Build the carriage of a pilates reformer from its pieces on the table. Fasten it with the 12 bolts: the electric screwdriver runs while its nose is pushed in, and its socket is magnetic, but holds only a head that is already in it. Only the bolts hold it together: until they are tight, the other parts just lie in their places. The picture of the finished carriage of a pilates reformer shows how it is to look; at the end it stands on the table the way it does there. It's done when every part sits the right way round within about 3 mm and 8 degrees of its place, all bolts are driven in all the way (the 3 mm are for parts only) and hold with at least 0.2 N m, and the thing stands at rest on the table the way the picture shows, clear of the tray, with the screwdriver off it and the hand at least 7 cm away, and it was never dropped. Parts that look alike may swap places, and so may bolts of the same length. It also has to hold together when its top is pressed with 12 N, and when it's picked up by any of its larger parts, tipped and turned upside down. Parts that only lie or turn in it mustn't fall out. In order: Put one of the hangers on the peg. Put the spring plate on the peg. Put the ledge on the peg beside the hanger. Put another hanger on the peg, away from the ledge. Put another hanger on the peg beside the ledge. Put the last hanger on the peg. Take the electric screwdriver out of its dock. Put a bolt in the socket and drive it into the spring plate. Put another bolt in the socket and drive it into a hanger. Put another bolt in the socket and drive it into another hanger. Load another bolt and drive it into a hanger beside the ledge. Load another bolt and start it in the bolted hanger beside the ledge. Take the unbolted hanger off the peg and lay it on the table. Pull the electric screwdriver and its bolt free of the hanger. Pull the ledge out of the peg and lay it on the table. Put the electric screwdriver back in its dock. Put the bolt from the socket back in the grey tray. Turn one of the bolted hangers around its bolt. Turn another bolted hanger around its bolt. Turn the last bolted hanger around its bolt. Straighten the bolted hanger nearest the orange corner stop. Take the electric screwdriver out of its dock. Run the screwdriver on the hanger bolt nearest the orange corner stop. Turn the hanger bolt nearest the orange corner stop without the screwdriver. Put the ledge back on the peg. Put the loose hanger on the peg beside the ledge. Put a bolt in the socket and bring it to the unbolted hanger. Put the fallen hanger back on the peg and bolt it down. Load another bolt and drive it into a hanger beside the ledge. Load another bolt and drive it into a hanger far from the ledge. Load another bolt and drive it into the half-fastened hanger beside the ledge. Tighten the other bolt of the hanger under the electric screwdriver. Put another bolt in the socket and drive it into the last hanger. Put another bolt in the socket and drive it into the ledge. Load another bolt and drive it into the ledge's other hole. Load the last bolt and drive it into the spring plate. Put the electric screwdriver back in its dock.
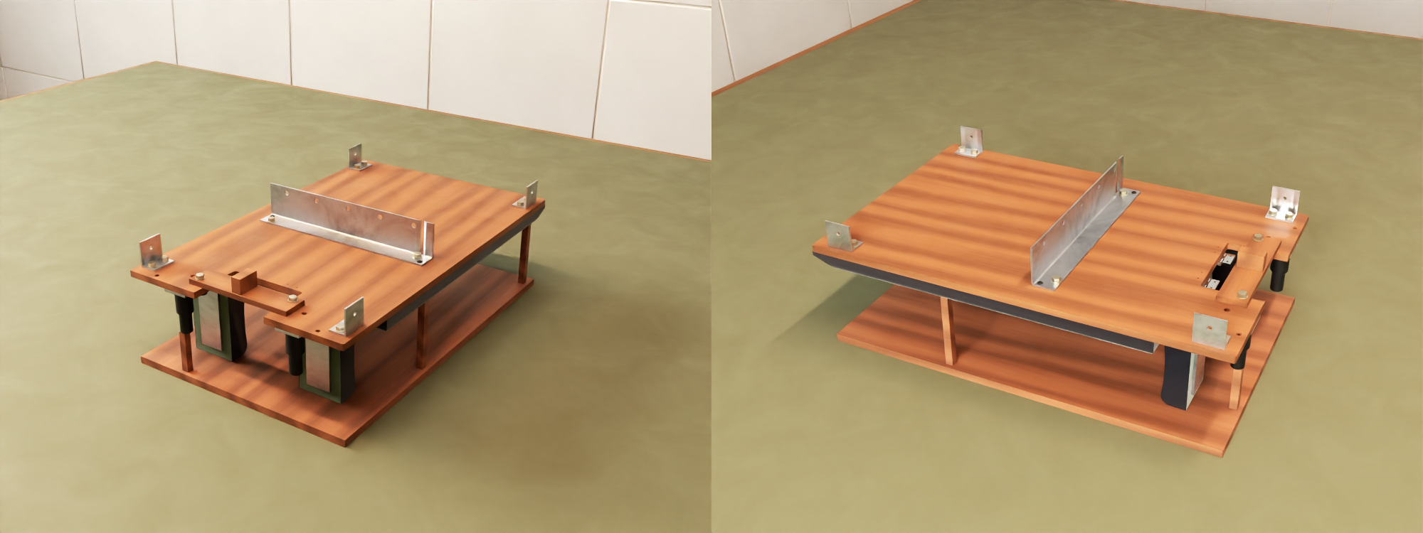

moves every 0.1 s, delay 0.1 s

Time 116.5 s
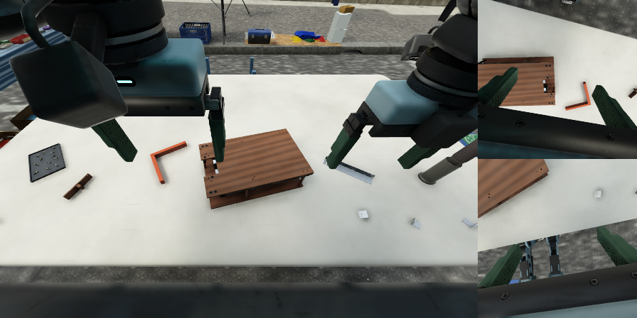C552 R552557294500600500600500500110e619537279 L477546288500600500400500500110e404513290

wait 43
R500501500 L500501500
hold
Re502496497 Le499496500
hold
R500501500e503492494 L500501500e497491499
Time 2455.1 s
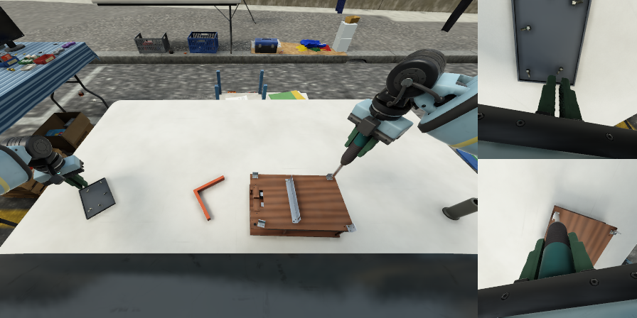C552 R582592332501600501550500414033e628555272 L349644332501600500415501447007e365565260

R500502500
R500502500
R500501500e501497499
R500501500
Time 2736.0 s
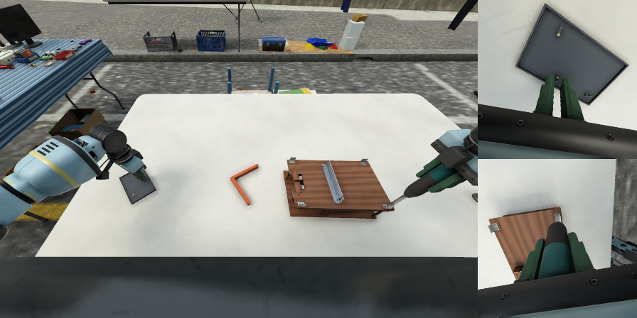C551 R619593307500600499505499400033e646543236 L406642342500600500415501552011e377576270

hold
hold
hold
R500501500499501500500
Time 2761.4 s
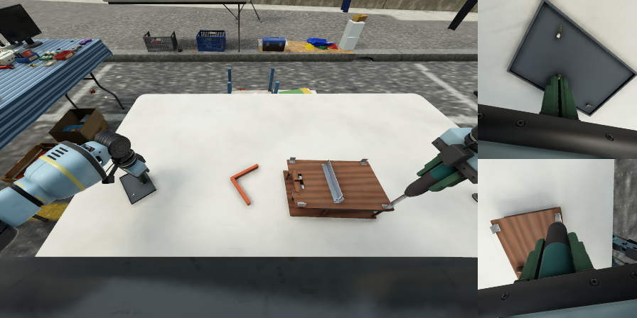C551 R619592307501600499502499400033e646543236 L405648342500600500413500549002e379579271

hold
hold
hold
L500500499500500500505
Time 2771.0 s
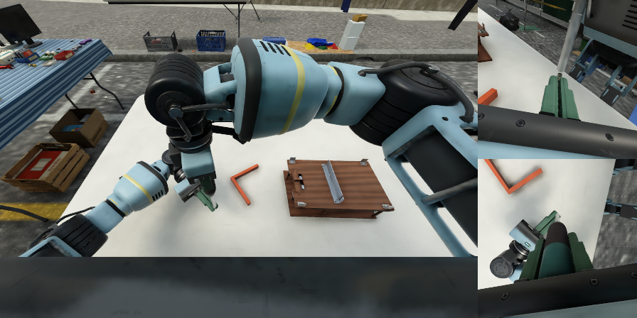C551 R482584303501600500526500404033e558536307 L483624303570516430429500429002e409602275

R500501500
R500501500
R500502500
R501504500
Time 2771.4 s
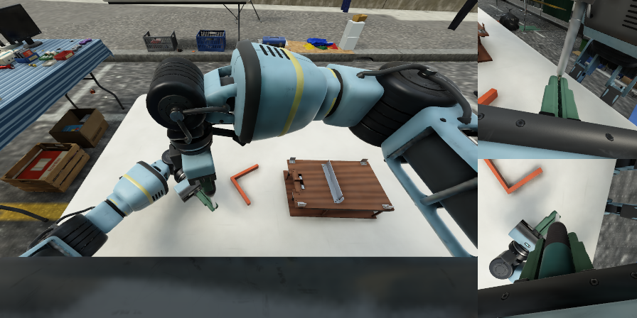C551 R482585304501600500526500404033e558537307 L483624303570516430429500429002e409602275

R501506500
R501507500 L500498500500500499500
R500507500
hold
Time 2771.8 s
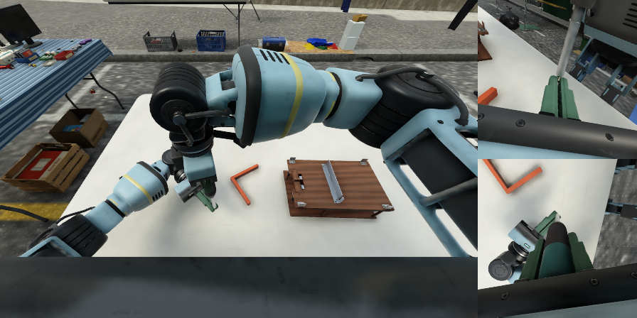C551 R482587304501600500526500404033e558538307 L482625303570516430429500429002e408602275

L501497500499500498500
R500503500 L501498500497500497500
L501498500496500496500
L501498499494500494505
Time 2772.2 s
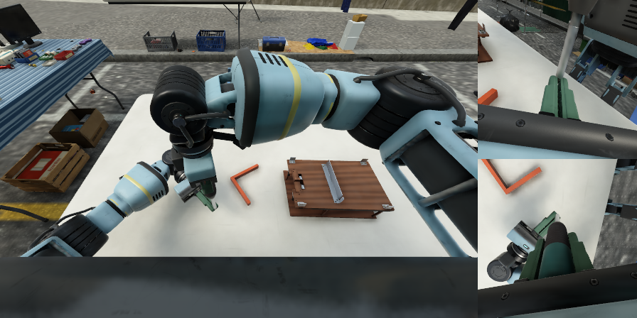C551 R482587304501600500527500404032e558538307 L483625303570512430429501429003e410602275

R500502501 L501498499494499494500
L501498499494499494500
R500501500 L501498499495500495500
R500498500
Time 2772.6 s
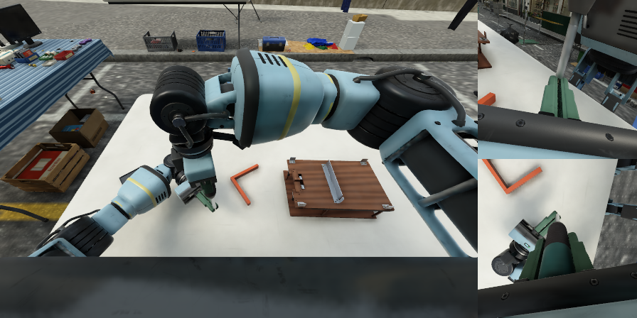C551 R482587304501600500527500404033e558538307 L483625303571502430430501429003e412604274

R501497499 L500498500
hold
R500500500
hold
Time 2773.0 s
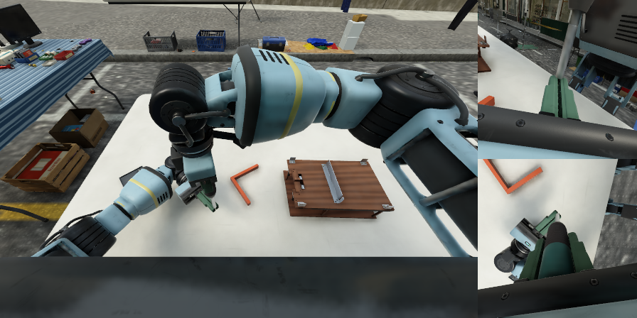C551 R482586304501600501527500404033e558537307 L483624303571500430430501429002e413604274

hold
hold
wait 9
L500500500500500500515
L500500500500500500507
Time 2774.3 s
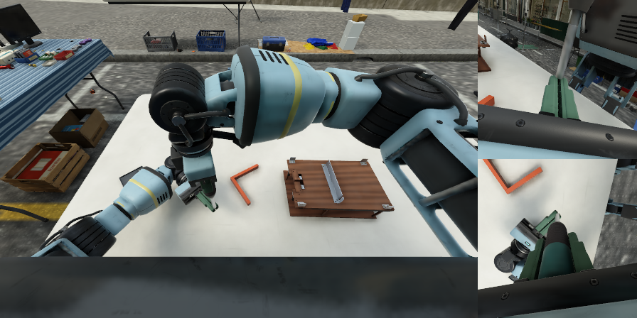C551 R482586304501600500526500404033e558537307 L483624303571500430430500429004e413604274

hold
hold
hold
R500496499 L498500502
R500492499 L495500505500500500503
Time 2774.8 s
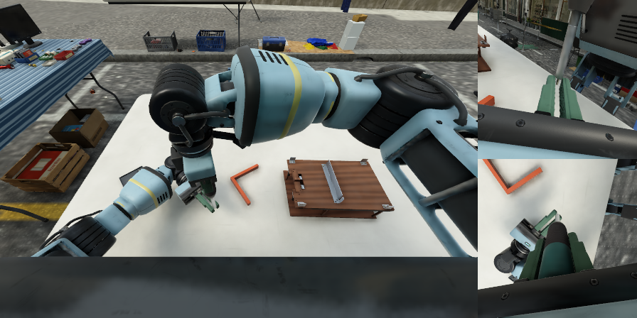C551 R482586304501600500526500404033e558537307 L483624303571500430430500429008e413604274

R504485501 L488500509500500502500
R510479503 L481501513500500505500
R522481506 L472503514500500512500
R536488509 L466505514500499520500
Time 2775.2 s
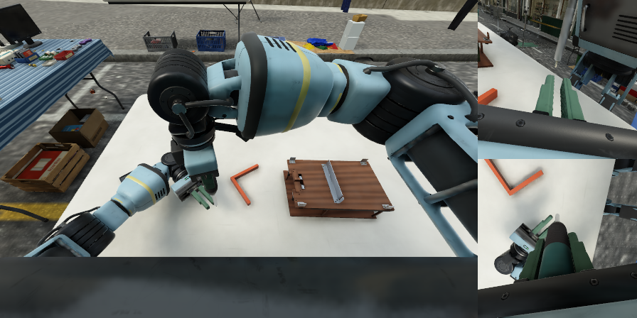C551 R487579305501600500527500404033e562534307 L475625308571506430430494429011e410600277

R545495511 L463506511501497526500
R549499512 L462507508501496529500
R549501512 L463507507502494530500
R549501513e548502488 L464507507502492530500e468478496
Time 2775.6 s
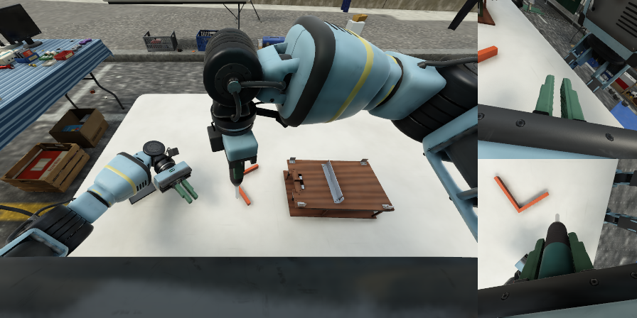C551 R504578309501600500526500404033e582535305 L460627312567532433440471426011e397593277

R549500513500500500500 L465506508502490530500
R549500512 L466506508503488530500
R550501512 L466506508504486529500
R550500513 L465505508505485528500
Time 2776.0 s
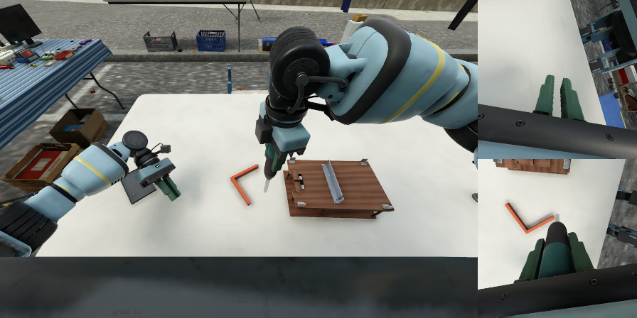C551 R526579315500600500527500404033e602537298 L446630315556562445470454417011e385584274

R548501513 L464506508506484528500
R545502512 L464505508507483527500
R539505509e527502479 L463504509508481525500
R530507507 L462504510509480523500
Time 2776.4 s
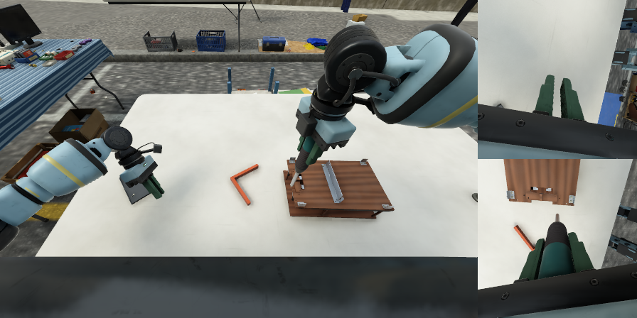C551 R546580320501600500526500404033e616539288 L430632319536586464511458410011e376576269

R518508504 L461504509510480522500
R507508502 L461505509511480521500
R501504501 L459504510512481518500
R500502500 L459505509511482515500
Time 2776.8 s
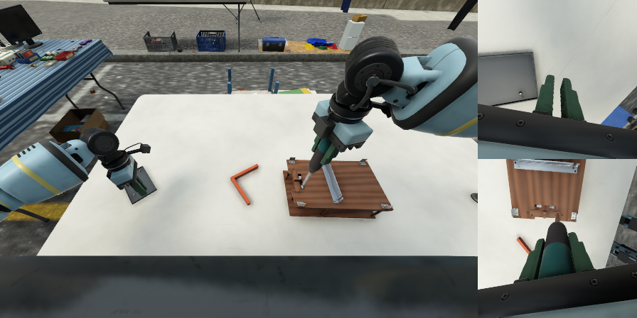C551 R553585322501600500527500404033e619541286 L411635324511599489552485416011e369572262

L465510507509486512500
L476516505506491508500
L487516503503496504500
L495512501502499501500
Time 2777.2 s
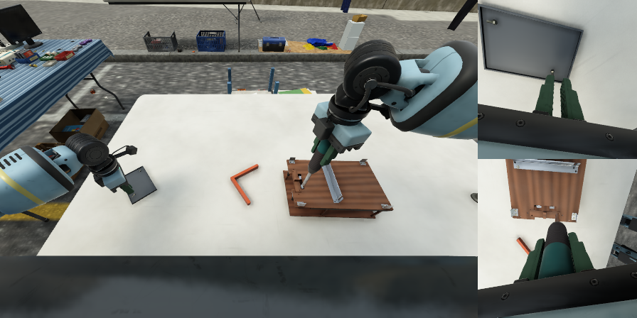C551 R553585322501600500526500404033e619541286 L400641327500600499565500424011e367571259

L499507500
L500503499500500500500
hold
hold
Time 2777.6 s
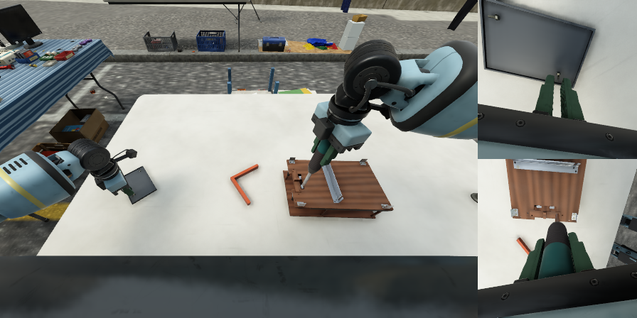C551 R553585322501600500526500404033e619541286 L400643327500600500565500424011e367572258

L500501500
hold
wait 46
R499500499
R499500496
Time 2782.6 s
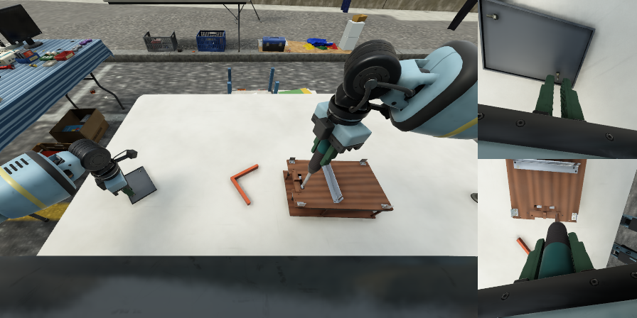C551 R553585322501600500526500404033e619541286 L400643327500600500565500424011e367572258

R499501494
R499500494
R499501495
R499501495
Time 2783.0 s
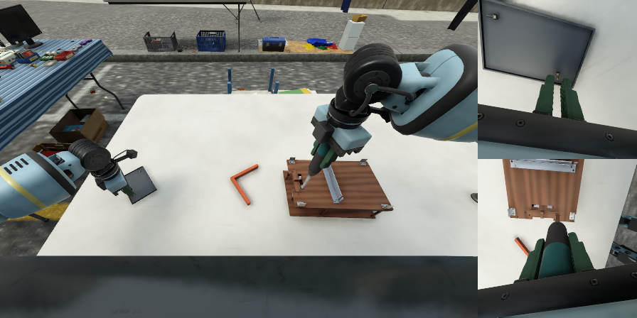C551 R552586319501600500526500404033e620542286 L400643327500600500565500424011e367572258

R499502495
R499501495
R499502495
R499502495
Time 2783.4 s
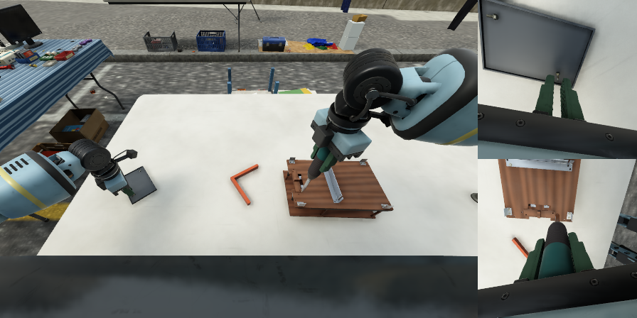C551 R552587317501600500526500404033e620542285 L400643327500600500565500424011e367572258

R498503495
R499503496
R499504498
R500504499
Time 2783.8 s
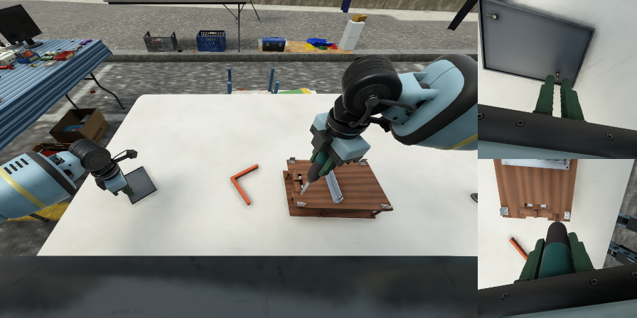C551 R551589316501600500526500404033e621543285 L400643327500600500565500424011e367572258

R500503500
R500502500
R500502500
hold
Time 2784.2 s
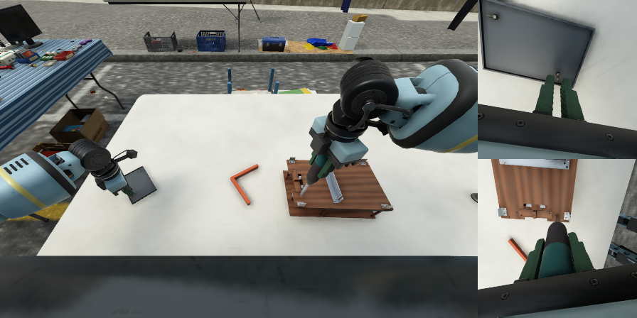C551 R551591316501600500526500404033e621544285 L400643327500600500565500424011e367572258

R500501500
hold
R500501500
hold
